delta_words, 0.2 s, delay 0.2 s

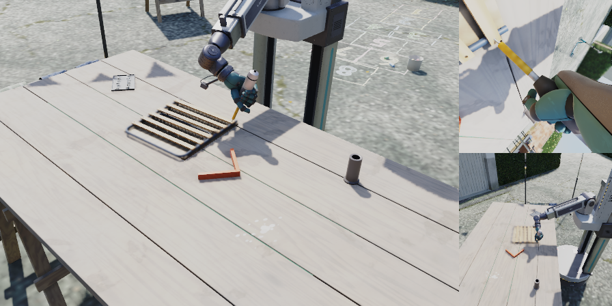R 75 737 1356, 29 38 -88, 79 42 45, 0, tips 36 65 102, 19 31 75, 6 29 74, -8 25 73, -21 28 73. Base. Camera 853, 1 56 83, 100 -1 0

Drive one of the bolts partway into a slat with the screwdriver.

R up 1 near 2 tipright 1t498503498i500501483m501502485r501502483l503499474
